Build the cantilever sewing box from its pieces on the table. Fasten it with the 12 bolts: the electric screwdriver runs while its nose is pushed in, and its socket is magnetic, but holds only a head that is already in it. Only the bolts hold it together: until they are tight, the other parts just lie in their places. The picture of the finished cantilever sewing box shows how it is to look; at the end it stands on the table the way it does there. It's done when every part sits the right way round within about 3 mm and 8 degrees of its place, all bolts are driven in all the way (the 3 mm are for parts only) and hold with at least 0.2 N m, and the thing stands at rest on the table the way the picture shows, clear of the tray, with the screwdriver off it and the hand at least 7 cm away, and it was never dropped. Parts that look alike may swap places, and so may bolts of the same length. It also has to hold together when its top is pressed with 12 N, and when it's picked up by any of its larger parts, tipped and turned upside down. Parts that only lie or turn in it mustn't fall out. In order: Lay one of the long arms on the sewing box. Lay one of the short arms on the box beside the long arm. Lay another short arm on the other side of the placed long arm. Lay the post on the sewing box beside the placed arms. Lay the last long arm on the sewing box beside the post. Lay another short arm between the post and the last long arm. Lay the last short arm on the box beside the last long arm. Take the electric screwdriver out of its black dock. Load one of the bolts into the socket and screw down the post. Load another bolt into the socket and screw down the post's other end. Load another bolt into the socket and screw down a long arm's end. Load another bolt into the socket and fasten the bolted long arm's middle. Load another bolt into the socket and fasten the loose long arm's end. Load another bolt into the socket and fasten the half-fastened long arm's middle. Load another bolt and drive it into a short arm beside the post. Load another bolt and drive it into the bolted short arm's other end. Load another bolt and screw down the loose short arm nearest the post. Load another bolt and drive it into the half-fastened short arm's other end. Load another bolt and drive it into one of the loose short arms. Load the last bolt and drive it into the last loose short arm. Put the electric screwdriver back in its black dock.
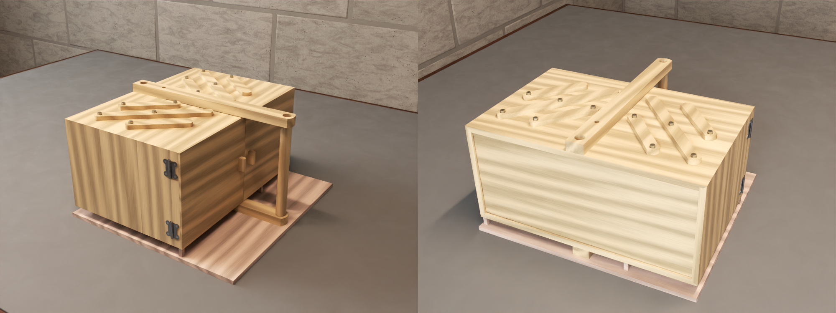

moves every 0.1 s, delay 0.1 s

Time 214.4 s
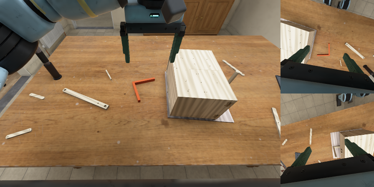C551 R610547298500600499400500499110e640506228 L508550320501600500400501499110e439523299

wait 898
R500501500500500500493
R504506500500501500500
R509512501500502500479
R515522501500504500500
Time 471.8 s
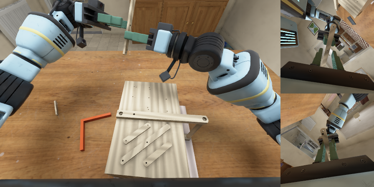C551 R491540339410501543463449423014e602576284 L490534342590499457538551577030e416556296

L505500497
L503500498
hold
hold
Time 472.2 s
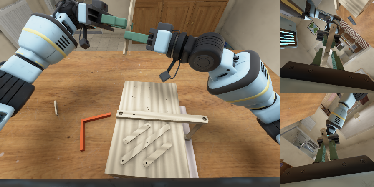C551 R491540339410501543463449423014e602576284 L493534341590499457538551577030e416556296

L500500500500500500470
hold
hold
hold
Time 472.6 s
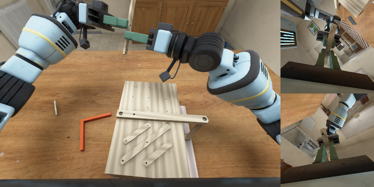C551 R491540339410501543463449423014e602576284 L493534341590499457538551577015e416556296

hold
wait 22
R500500500501499500516
hold
R500500500500500500500
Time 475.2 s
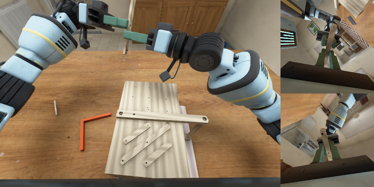C551 R491540339409501542463449422029e602576284 L493534341590499457538551577015e416556296

hold
R501500499
R505500498
R510500496 L500500500
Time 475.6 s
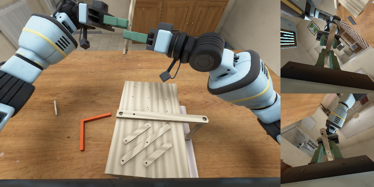C551 R491540338409501542463449422030e602576284 L493534341590499457538551577015e416556296

R519500492
R526500488
R531501486499500498500 L501502498501501502500
R534502486498500496500 L502505496504502503500
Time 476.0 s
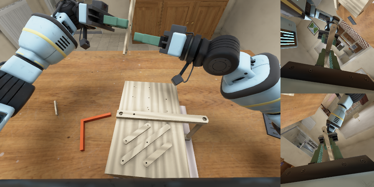C551 R500540335410502543463449423030e610575280 L493534341590499457538551577015e416556296

R536504488496500492500 L504509493507504506500
R538507490494500488500 L506512490510506508500
R540507491493499485500 L506514489512507510500
R541507491492499483500 L506516488512507511500
